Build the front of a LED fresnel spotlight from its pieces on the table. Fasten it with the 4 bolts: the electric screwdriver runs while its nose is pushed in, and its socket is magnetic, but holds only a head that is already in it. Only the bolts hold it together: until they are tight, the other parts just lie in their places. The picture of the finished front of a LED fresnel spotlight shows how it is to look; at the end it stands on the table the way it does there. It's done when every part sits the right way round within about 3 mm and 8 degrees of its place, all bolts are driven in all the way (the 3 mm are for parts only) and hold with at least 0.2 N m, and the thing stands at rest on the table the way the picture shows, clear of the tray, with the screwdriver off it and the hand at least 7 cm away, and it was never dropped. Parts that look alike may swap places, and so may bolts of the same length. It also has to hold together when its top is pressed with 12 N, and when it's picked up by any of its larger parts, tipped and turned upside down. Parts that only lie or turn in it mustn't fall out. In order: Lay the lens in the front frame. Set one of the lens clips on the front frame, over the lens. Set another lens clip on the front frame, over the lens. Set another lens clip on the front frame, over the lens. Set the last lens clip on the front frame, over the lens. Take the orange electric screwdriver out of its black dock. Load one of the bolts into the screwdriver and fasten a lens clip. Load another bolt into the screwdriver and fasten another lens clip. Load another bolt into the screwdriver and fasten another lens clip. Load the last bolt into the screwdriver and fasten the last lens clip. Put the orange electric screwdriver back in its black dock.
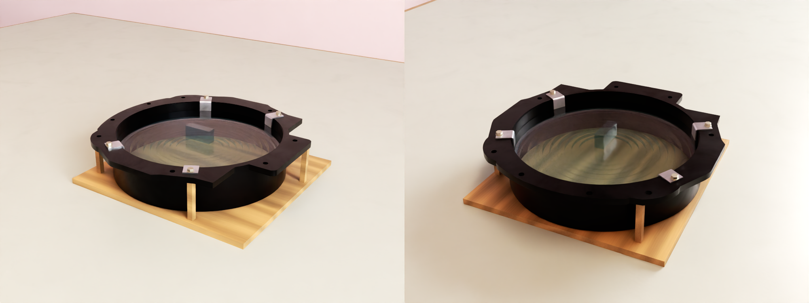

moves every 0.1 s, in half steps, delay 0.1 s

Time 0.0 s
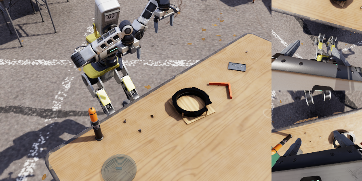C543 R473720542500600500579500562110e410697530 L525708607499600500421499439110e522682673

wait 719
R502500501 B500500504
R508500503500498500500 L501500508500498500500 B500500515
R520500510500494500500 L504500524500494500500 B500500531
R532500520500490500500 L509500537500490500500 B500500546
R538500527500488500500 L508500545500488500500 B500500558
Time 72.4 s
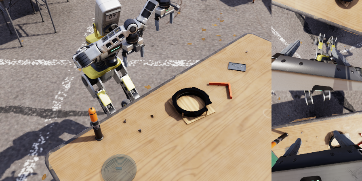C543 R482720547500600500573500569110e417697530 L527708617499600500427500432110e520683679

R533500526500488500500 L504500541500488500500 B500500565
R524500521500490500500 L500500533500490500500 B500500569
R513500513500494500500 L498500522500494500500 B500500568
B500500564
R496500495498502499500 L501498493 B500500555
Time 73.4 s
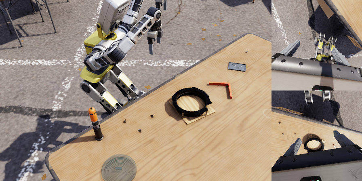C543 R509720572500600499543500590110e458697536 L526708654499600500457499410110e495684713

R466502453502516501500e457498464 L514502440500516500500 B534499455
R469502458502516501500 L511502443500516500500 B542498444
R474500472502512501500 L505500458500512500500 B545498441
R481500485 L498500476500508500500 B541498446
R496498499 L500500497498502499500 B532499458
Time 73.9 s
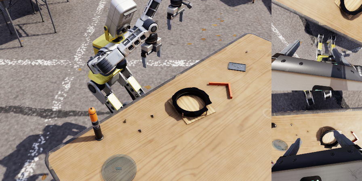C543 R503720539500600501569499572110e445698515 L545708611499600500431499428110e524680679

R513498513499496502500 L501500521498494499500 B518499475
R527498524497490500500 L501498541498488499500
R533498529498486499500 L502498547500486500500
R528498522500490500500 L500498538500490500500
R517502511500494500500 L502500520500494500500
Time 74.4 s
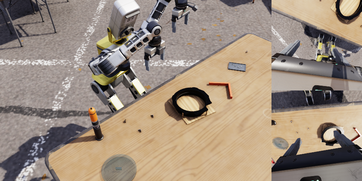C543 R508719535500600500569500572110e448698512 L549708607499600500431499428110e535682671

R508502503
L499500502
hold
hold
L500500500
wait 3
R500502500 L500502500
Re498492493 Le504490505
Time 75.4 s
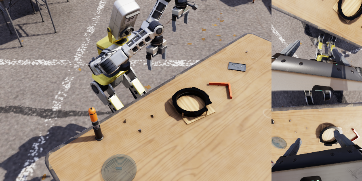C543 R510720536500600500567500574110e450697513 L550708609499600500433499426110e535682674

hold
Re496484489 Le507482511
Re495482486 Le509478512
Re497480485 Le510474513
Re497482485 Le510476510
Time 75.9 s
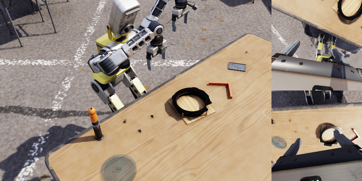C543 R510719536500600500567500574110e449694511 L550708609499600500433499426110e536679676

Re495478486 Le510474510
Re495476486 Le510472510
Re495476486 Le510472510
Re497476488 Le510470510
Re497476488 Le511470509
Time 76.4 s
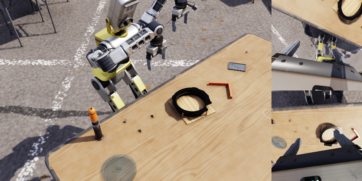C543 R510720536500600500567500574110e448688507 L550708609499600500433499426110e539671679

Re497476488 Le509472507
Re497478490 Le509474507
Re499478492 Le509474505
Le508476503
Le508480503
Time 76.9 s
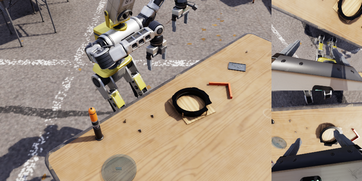C543 R510720536500600500567500574110e448682504 L550708609499600500433499426110e542664680

R500498500 L500498500
Re500488497 Le503486502
L500498500
hold
hold
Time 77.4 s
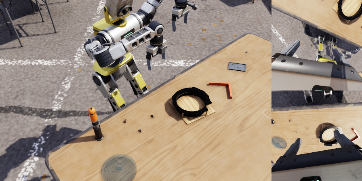C543 R510719536500600500567500574110e447678503 L550708609499600500433499426110e543659681

hold
hold
hold
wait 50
R500502497500502500460
R496504492500508500460
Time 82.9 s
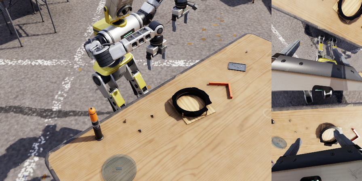C543 R510720536500600500567500574110e447679503 L550708609499600500433499426110e543660681

R491508485500516500460
R486512476498526499482
R482516468497532500500
R479518466497536500500
R480520464497538500500
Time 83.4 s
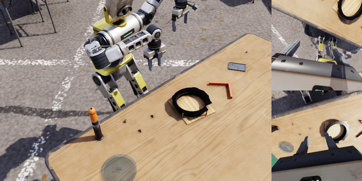C543 R507723530500600499581501558052e443680501 L549708609499600500433499426110e543660681

R478520463498538499500
R478518463498536499500e466502489
R477520464497536498500
R479520466496538499500
R480520464497538500500
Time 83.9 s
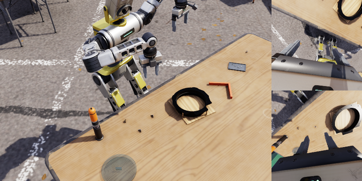C543 R501727521501600497596500529052e434681498 L549708609499600500433499426110e543659681

R480518464498538499500
R477520464497538498500
R478520463497536498500
R480518464497536498500
R478518463497538498500
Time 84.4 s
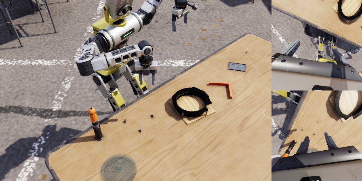C543 R495733510500600494600499490052e426685495 L549708609499600500433499426110e543659681

R478518463498538496500
R481518462498536496500
R481518462498536499500e476504499
R481518462497536498500
R481518465497536498500
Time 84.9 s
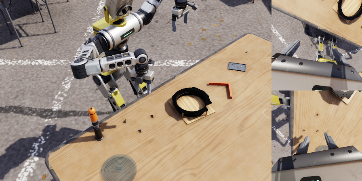C543 R490738500500600492590496456052e419687494 L550708609499600500433499426110e543659681

R481520465498536496500
R481518462498536496500
R481518462498536496500
R483518464498536496500
R483518464498536496500
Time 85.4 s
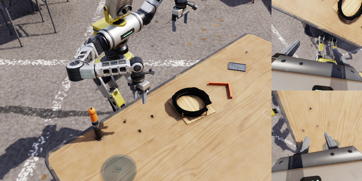C543 R484743490501599490570492429052e412691494 L549708609499600500433499426110e543659681

R482516461495538496500
R482516461495538496500
R482518461498536496500
R482520461499536494500
R482518461496536495500e486504502
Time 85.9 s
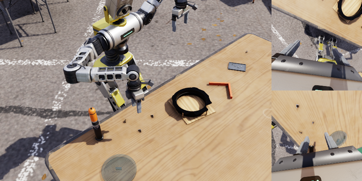C543 R480748480501599487540488409052e408694494 L550708609499600500433499426110e543659681

R484516462496536495500
R485516461496538495500
R485520461498538493500
R484518462498536493500
R482518461496536495500
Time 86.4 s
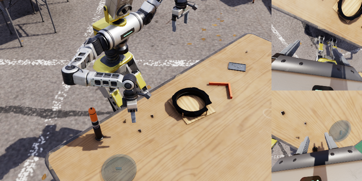C543 R476753470501599485509485402052e405696494 L550708609499600500433499426110e543659681

R482518461496536495500
R484518462498536493500
R484518462498536493500
R484516462498536493500
R484516462498536493500
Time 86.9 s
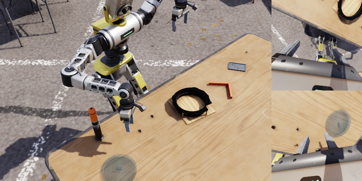C543 R471758458501598482471483406052e403698494 L549708609499600500433499426110e543659681

R484518462498538493500
R484518462498536493500
R484516462498536493500e503500500
R484516462496536492500
R485516461496536492500
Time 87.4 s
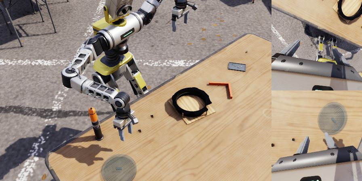C543 R466763448501598480439485422052e403700494 L550708609499600500433499426110e543659681

R482518461498536493500
R485518461498536493500
R485518461497538490500
R485518461497538490500
R482518461496536492500
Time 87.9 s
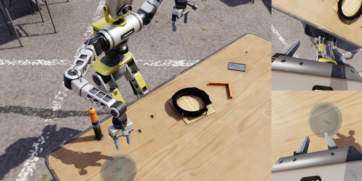C543 R462768437501598478415490448052e405702494 L550708609499600500433499426110e543659681

R482518461496536492500
R484518459497536490500
R485518461497536490500
R487518462497534490500
R486520466498530493500
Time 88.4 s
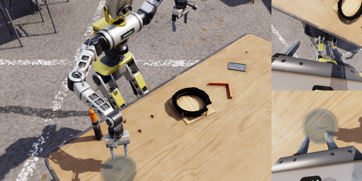C543 R458773426502597475402497480052e409705493 L549708609499600500433499426110e543659681

R488526473499524494500
R492528484498516496500
R498524493498508499500
R500518500
hold
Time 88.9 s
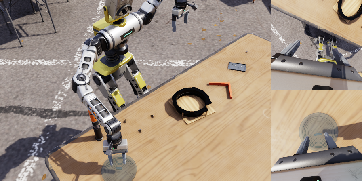C543 R455779421501597474400500497052e414709492 L549708609499600500433499426110e543659681

R498502499
hold
hold
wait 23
R500504500
R498512499498504499500
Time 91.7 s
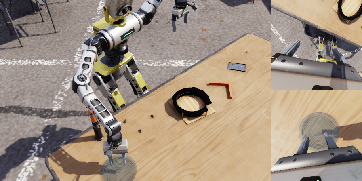C543 R455780421501597474400500496052e414709492 L550708609499600500433499426110e543659681

R498526499498508499500
R496538499500510500500
R496540499500508500500
R497534500500506500500
R498526499
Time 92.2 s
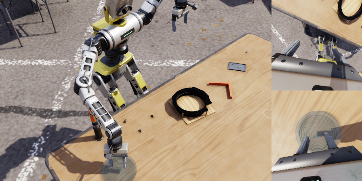C543 R455787421500597474400500503052e416712492 L550708609499600500433499426110e543659681

R501516498
hold
hold
R500500500
hold
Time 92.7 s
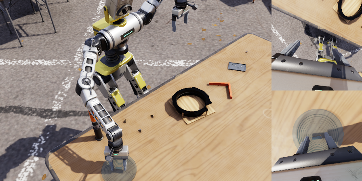C543 R455791421499597474400501504052e418715492 L550708609499600500433499426110e543659681

hold
R500500500500500500460
R500500500500500500460
R500500500500500500465
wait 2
R500494500
R500488500
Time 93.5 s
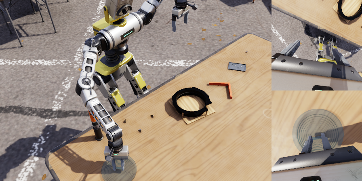C543 R455791421499597474400501504030e418715492 L550708609499600500433499426110e543659681

R500472500
R502454501
R502440501e486466499
R500436500 Le500500500
R500446500
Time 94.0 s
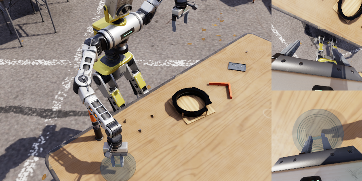C543 R455782421499597474400500504030e415710492 L550708609499600500433499426110e543658681

R499464502e493484499
R500478500 Le500498500
R502492501e500494500
Le498506499
Re503494500
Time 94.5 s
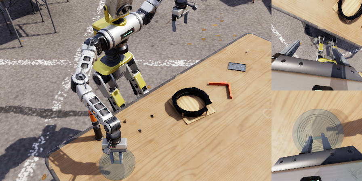C543 R455776421499597474400500504030e413707492 L550708609499600500433499426110e543658681

Le500504500
Re500494500
Le498508499
Re501492498
hold
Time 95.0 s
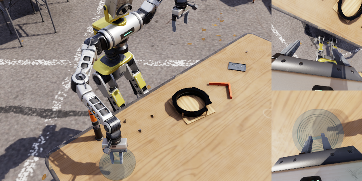C543 R455776421500597474400501504030e413707492 L550708609499600500433499426110e544658681

hold
hold
hold
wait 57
R502494504
R510492510500496500500
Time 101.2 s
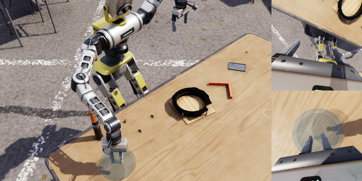C543 R455776421499597474400500504030e413707492 L550708609499600500433499426110e544658681

R520486520502488501500
R534480534503480502500
R547476550505474504500
R556476559506468502500
R557476560506466502500
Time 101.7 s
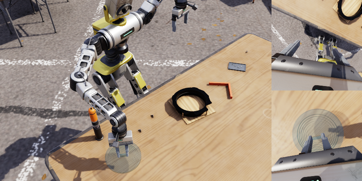C543 R462773428501597476400499490030e412705492 L549708609499600500433499426110e544658681

R559476558506466502500
R560478560506466502500
R562480561504466501500e518484499
R562482564503466502500
R562482564503466502500
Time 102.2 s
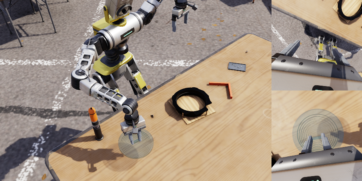C543 R479768446506598483410498456030e415702492 L550708609499600500433499426110e543659681

R565482563504464501500
R562486564506464499500
R562488564506466499500
R562488564503466500500
R564488565501464498500
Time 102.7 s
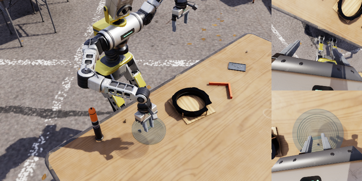C543 R497765463510599490430499429030e422700492 L550708609499600500433499426110e543659681

R562490564502464497500
R562490564504466498500e543494506
R562492564502466497500
R562494564501464498500
R562496564502464497500
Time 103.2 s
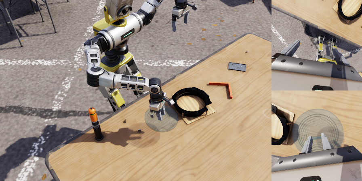C543 R512764479514599495454502411030e434700493 L550708609499600500433499426110e543659681

R563496562501466496500
R563496562501466496500
R564498565501466496500
R564500565499466494500
R562502564501464493500e554504525
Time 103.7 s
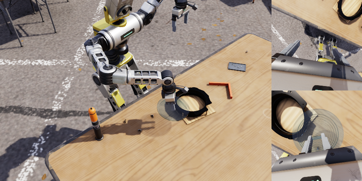C543 R531764498518598502490504401030e448701497 L550708609499600500433499426110e543659681

R562502564501464493500 Le502496501
R560502562499466494500e555510530
R562504564498466493500 Le502492501
R557514560499466494500
R557510557499468492500
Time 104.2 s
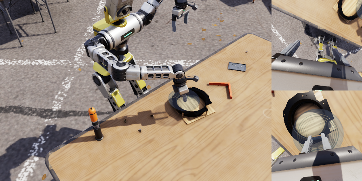C543 R548767515521597508524503403030e463704505 L550708609499600500433499426110e543660681

R548518552501472493500
R538522540499480494500
R523528523498488496500
R510526510500494497500
R503516502
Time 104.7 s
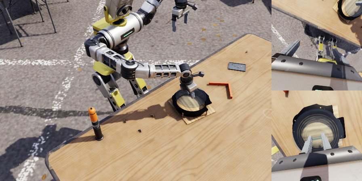C543 R559774526524596512543501410030e474709514 L550708609499600500433499426110e543659681

R499504502
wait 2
R498496499
hold
R500496500
hold
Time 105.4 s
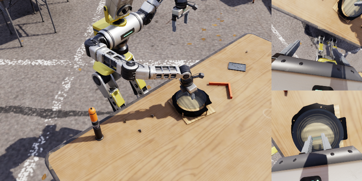C543 R559776526524596513543501410030e474711515 L550708609499600500433499426110e543659681

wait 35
R501498498497500498500
R502504497491500495500
R502506497489498494500
R503506500491498495500
R501506498
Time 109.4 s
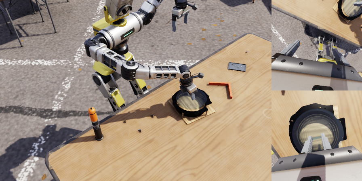C543 R559777526527596508543495410030e474711514 L550708609499600500433499426110e543659681

R500506503497500498500
R498504503
R496500505500500500500
R496500505503500502500
R498502506506500502500
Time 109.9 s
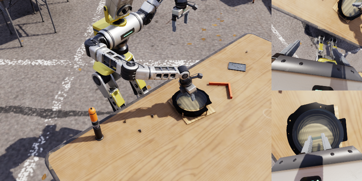C543 R559779526528596505543492410030e474711514 L550708609499600500433499426110e543659681

R498504506508500503500
R498504503508500503500
R499506502508500503500
R499508502506500502500
R499508502
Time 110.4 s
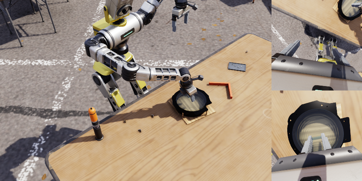C543 R559781527525596511543499410030e475714515 L550708609499600500433499426110e543659681

R500508500
R500508500
R498506499
R498504499
R500502500
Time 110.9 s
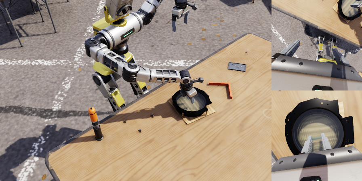C543 R559785526525596512543500410030e475716516 L550708609499600500433499426110e543659681

hold
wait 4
R499498502
R498496506
R497496513
R493496525
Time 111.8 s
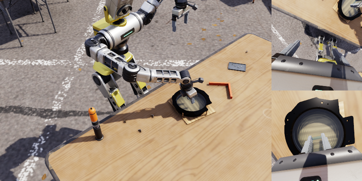C543 R559785526525596512543500410030e475716516 L550708609499600500433499426110e543659681

R491496541
R491496551
R490496558
R489494560
R489494560
